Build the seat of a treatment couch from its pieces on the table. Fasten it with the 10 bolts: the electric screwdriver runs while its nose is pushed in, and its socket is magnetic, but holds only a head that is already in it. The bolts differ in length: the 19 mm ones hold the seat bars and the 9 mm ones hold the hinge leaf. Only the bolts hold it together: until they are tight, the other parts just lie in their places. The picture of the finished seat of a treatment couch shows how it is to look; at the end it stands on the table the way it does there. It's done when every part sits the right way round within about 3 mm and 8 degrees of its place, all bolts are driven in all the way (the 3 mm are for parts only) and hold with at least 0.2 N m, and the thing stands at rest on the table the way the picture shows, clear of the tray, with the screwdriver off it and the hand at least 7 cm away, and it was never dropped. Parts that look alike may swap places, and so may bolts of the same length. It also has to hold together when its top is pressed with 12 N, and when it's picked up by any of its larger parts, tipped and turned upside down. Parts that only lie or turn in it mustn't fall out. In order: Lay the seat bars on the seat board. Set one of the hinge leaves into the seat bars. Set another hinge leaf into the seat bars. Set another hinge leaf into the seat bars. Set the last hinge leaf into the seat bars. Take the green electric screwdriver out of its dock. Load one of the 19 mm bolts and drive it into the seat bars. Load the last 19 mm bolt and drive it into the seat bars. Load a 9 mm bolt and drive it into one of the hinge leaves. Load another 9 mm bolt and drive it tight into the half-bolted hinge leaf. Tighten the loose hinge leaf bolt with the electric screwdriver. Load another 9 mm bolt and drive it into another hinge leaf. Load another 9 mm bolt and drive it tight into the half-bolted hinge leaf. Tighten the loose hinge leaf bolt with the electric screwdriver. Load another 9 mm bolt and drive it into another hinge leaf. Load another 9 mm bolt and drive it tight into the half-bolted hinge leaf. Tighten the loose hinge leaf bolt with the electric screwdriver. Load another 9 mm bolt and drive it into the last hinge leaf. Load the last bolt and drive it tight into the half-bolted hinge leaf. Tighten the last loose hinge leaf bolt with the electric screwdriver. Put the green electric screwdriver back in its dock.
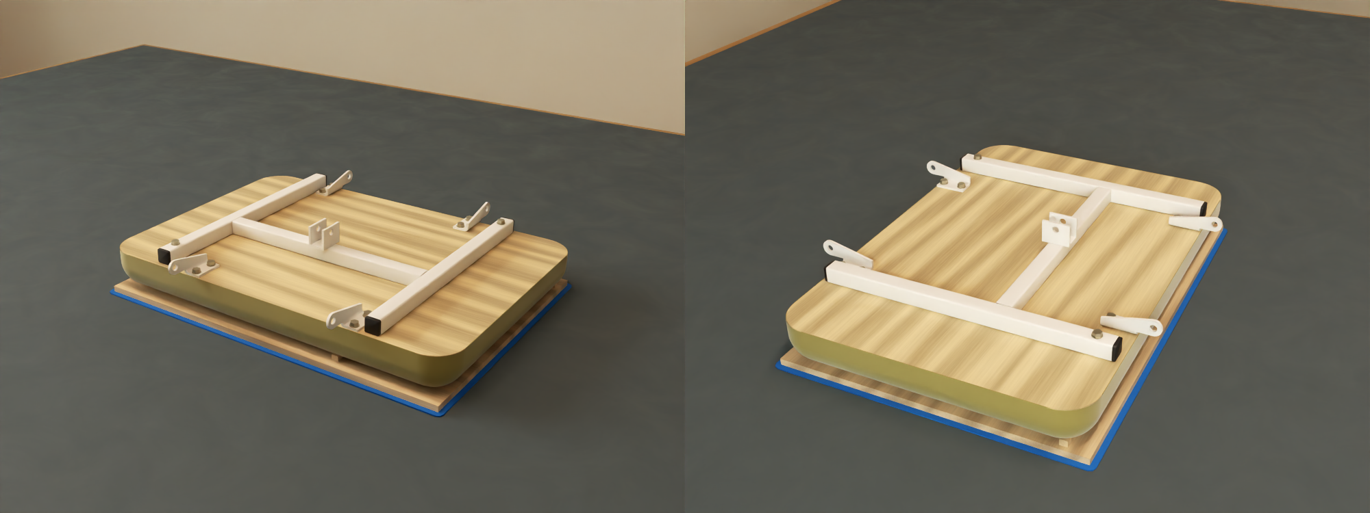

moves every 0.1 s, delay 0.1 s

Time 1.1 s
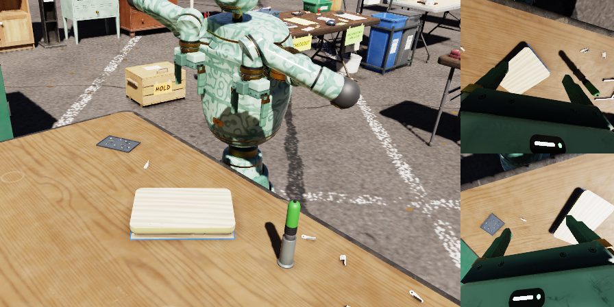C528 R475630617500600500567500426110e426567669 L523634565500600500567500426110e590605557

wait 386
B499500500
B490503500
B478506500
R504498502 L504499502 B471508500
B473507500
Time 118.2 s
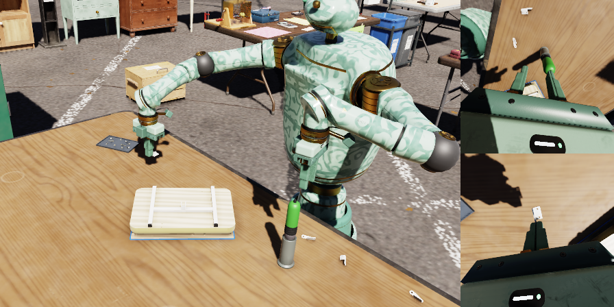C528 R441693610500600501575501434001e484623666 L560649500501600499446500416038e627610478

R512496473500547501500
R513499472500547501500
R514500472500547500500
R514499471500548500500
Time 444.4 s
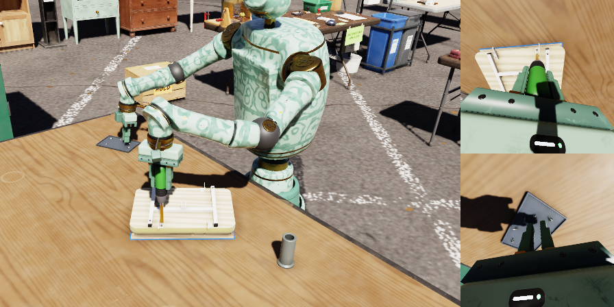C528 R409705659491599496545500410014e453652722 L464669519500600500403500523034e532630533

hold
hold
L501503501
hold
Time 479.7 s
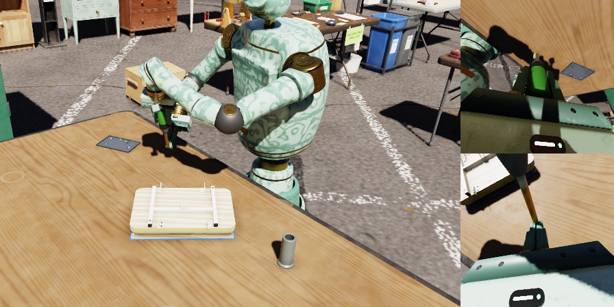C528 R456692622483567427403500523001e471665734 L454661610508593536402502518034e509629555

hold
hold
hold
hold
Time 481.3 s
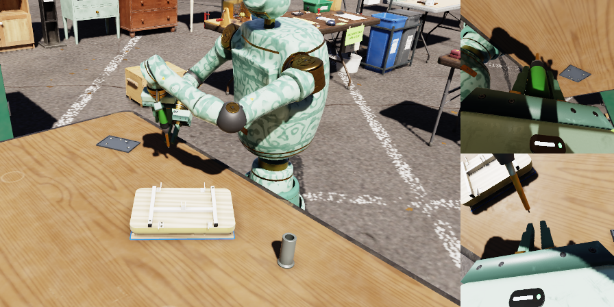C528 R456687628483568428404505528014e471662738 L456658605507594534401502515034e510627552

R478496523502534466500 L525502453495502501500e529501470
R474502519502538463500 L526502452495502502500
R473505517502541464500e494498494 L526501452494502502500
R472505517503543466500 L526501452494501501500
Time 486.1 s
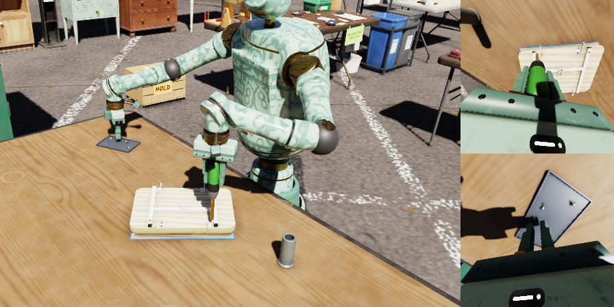C528 R400705667500600500538500408014e450647719 L500664519500600500403500523034e571625521

L499503498
L499503498
L499502499
L500501500
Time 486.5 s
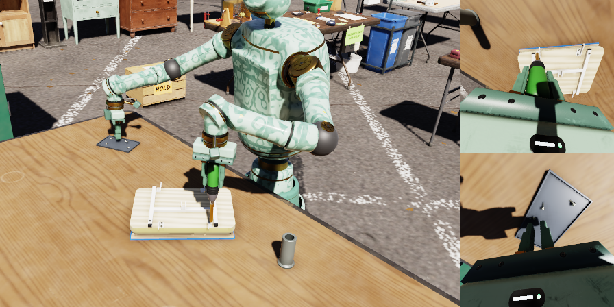C528 R400705667500600500538500408014e450647719 L500666518500600500403500523034e570626522

hold
L501500500
hold
L500500501
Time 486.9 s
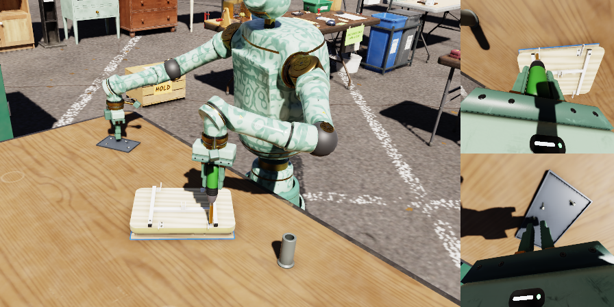C528 R400705667500600500538500408014e450647719 L499666518500600500403500523034e570627522

hold
L501500501
hold
L501499500
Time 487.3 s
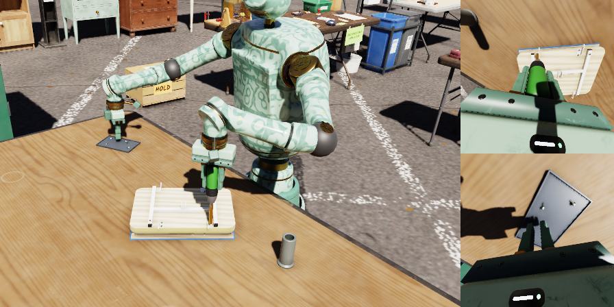C528 R400705667500600500538500408014e450647719 L499667518500600500403500523034e570627522

hold
L501499500
hold
L500500500
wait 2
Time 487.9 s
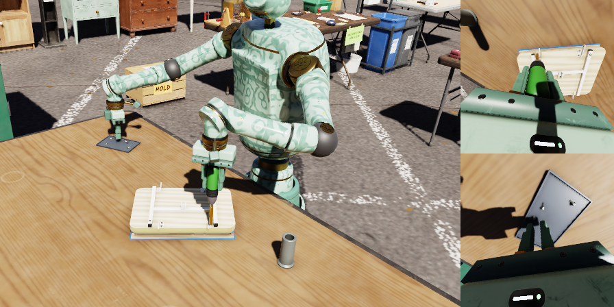C528 R400705667500600500538500408014e450647719 L499668518500600500403500523034e570627522

L501500501
hold
L501500501
hold
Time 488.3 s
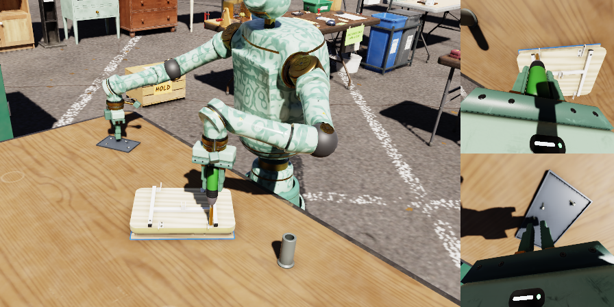C528 R400705667500600500538500408014e450647719 L499668518500600500403500523034e570627522

L501500500
hold
hold
hold
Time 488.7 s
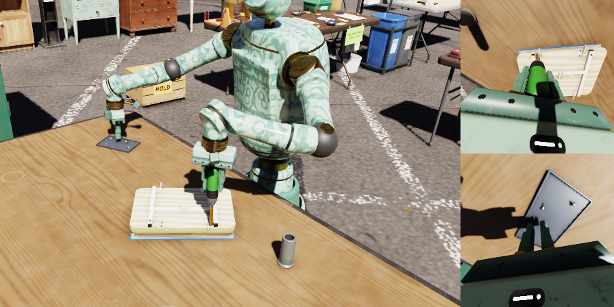C528 R400705667500600500538500408014e450647719 L500668518500600500403500523034e570628522

L500498501
hold
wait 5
L500500501
L500501501
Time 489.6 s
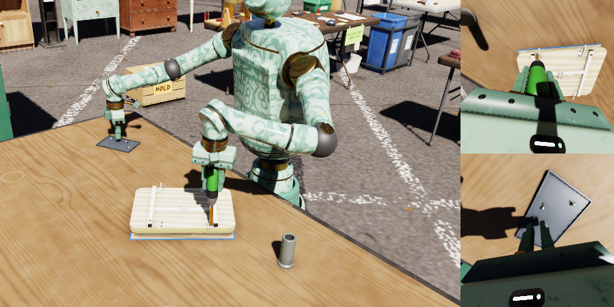C528 R400705667500600500538500408014e450647719 L500668518500600500403500523034e570628522

L501502501
L501502500
L501503500
hold
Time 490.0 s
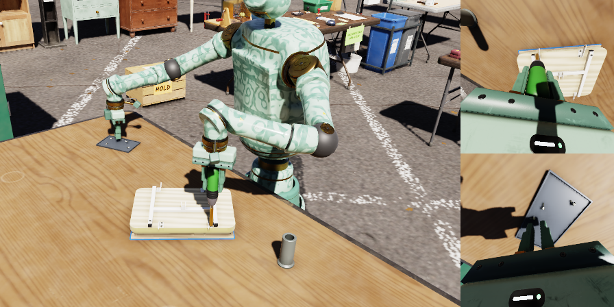C528 R400705667500600500538500408014e450647719 L500669518500600500403500523034e571628522

hold
hold
hold
L501502501
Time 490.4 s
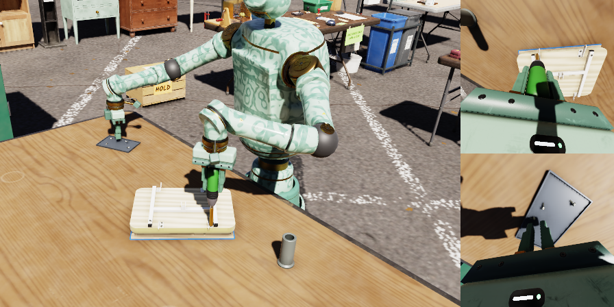C528 R400705667500600500538500408014e450647719 L500669518500600500403500523034e571628522

hold
L500502501
hold
L500502500
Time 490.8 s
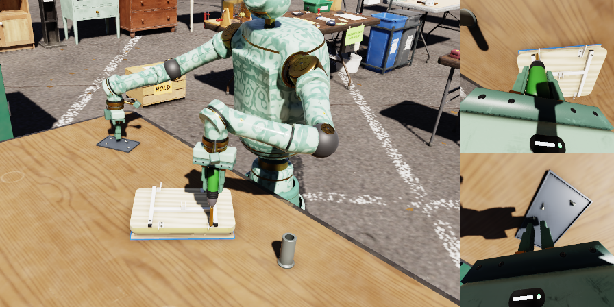C528 R400705667500600500538500408014e450647719 L500669518500600499403500523034e571628522

hold
hold
L501502500
hold
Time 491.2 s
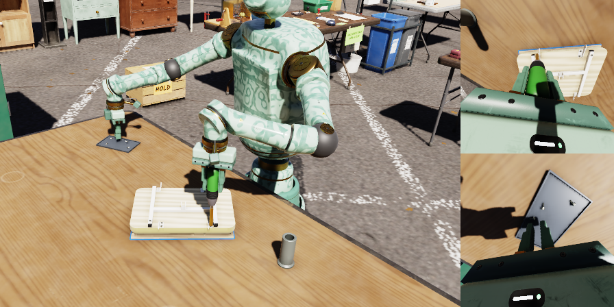C528 R400705667500600500538500408014e450647719 L500669518500600500403500523034e570628522

hold
L501502501
hold
L500502501
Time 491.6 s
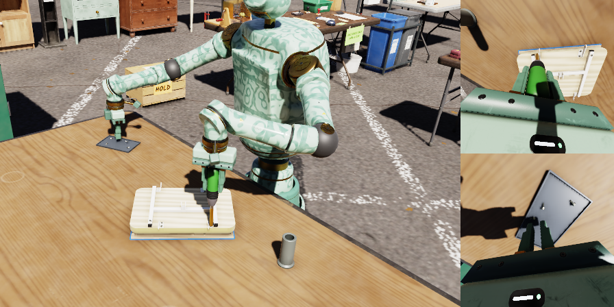C528 R400705667500600500538500408014e450647719 L500669518500600500403500523034e571628522

hold
hold
hold
hold
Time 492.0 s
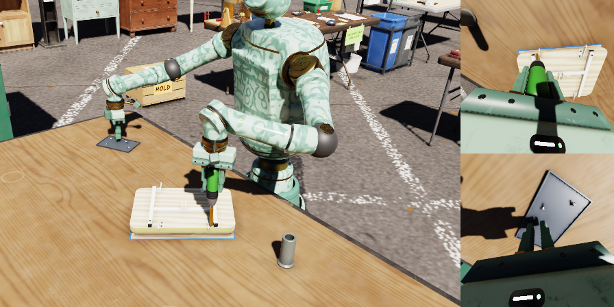C528 R400705667500600500538500408014e450647719 L500669518500600499403500523034e570628522

hold
hold
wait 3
L501503500
hold
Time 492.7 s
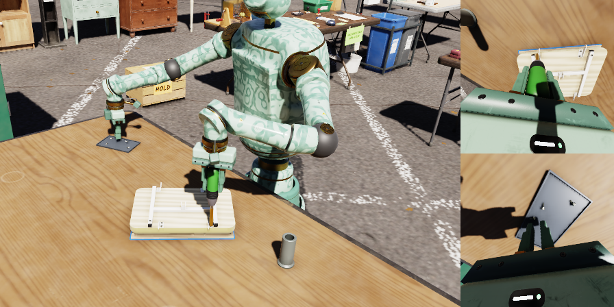C528 R400705667500600500538500408014e450647719 L500669518500600499403500523034e570628522

hold
hold
hold
hold
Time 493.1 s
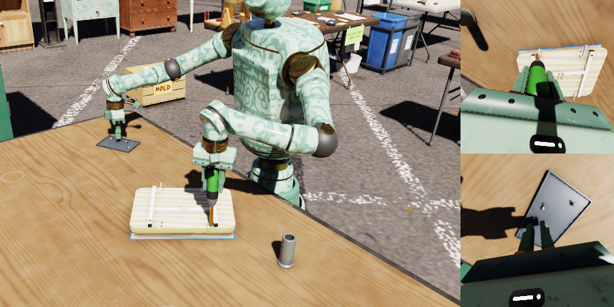C528 R400705667500600500538500408014e450647719 L500669518500600500403500523034e571628522

hold
L500502501
hold
L499502500
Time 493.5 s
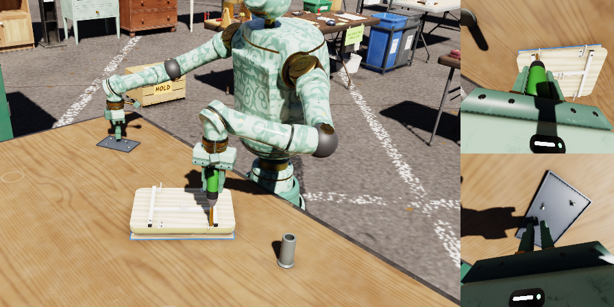C528 R400705667500600500538500408014e450647719 L500669518500600500403500523034e571628522

hold
L500502500
L501502500
hold
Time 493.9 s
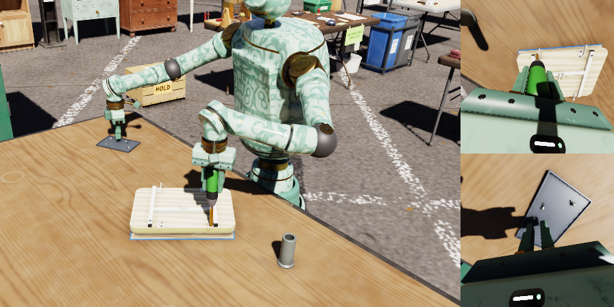C528 R400705667500600500538500408014e450647719 L500669518500600500403500523034e570628522

L501502500
L501502501
hold
L500502501
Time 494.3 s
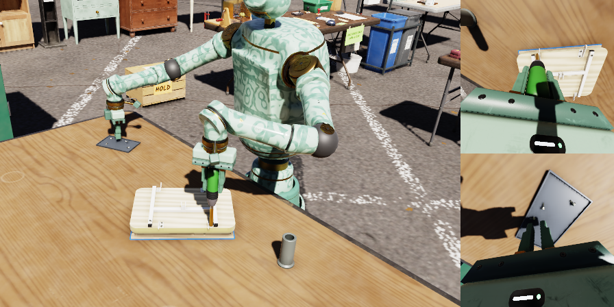C528 R400705667500600500538500408014e450647719 L500669518500600500403500523034e571628522

hold
hold
L500502500
hold
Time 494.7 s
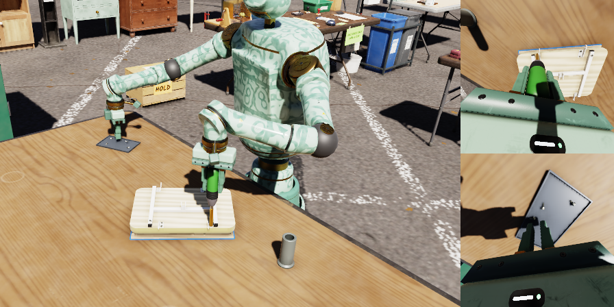C528 R400705667500600500538500408014e450647719 L500669518500600499403500523034e570628522

hold
hold
hold
hold
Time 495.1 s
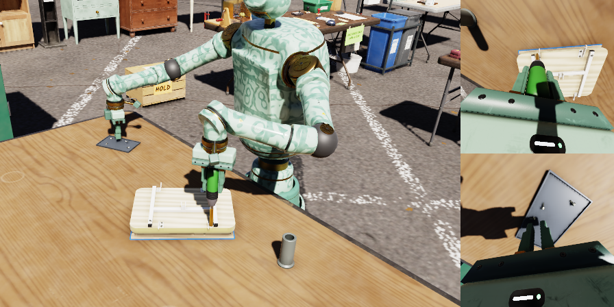C528 R400705667500600500538500408014e450647719 L500669518500600500403500523034e570628522

hold
L501500500
L501496500
L501492501
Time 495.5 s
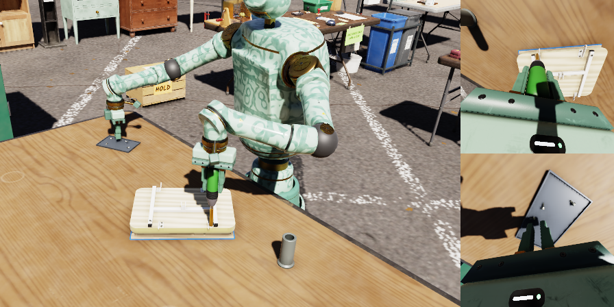C528 R400705667500600500538500408014e450647719 L500669518500600500403500523034e570628522

L500488502
L501487504
L502492506
L502496506
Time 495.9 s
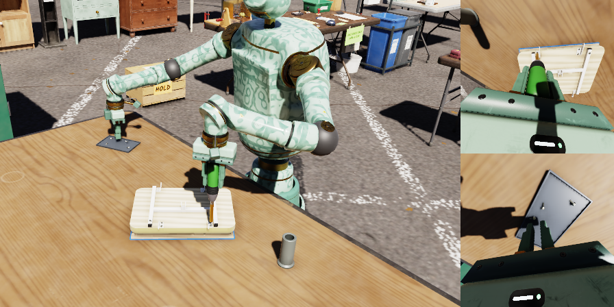C528 R400705667500600500538500408014e450647719 L500665519500600500403500523034e570626522

hold
hold
hold
hold
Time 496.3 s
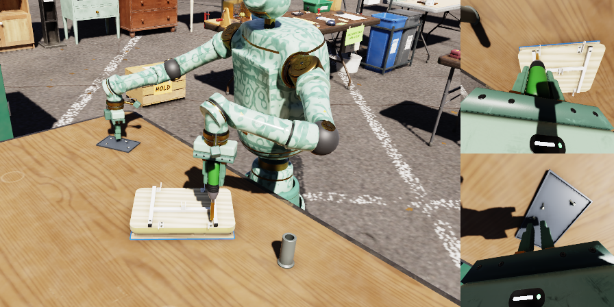C528 R400705667500600500538500408014e450647719 L500665520500600500403500523034e571625522

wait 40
R501500501500500500497
R505501504500499500508
R507503506500498501500
R505504504500499501497
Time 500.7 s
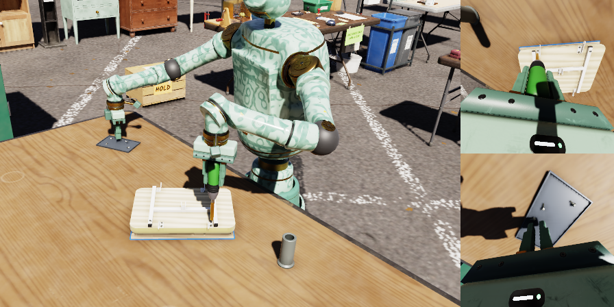C528 R400706667500600500539500408011e450647719 L500665520500600500403500523034e571626522

R502505502
R501504500
hold
R500500501
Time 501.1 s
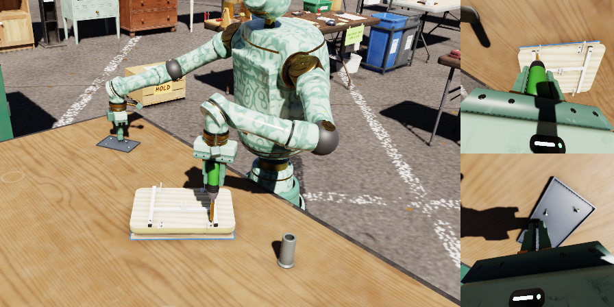C528 R402708668499600500540500408007e451648721 L500665520500600500403500523034e571626522

R500500501
hold
R500501500500500500505
hold
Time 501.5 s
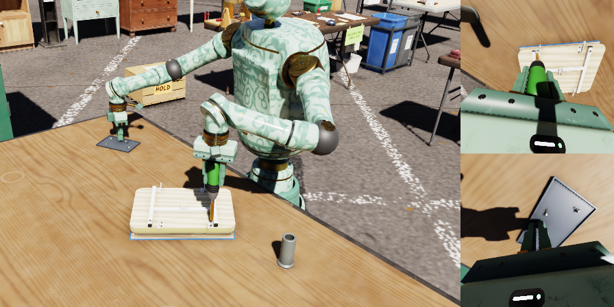C528 R402708668499600500540500408007e451648721 L500665520500600500403500523034e571626522

R501500500500500500497
R501500500500500500497
R501500501500500500497
R500500501500500500497
